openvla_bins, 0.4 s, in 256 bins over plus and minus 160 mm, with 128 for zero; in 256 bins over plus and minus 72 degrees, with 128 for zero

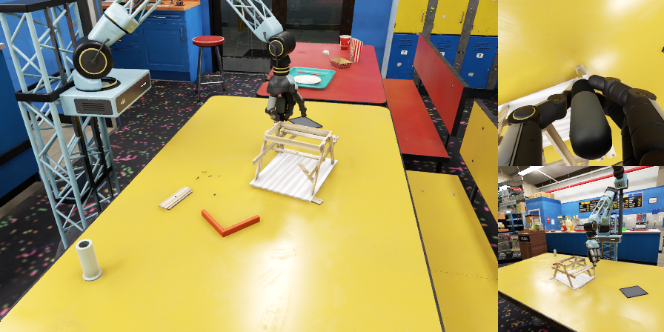R 126 -189 1496, 4 85 52, 77 -36 53, 23, tips 0 -21 175, 30 19 177, 0 25 178, -30 95 176. Base. Camera 729, -1 -87 -49

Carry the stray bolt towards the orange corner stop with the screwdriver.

123 130 126 129 180 158 13 128 128 128 128 128 128 128 128 128 128 128 128 128 128 128
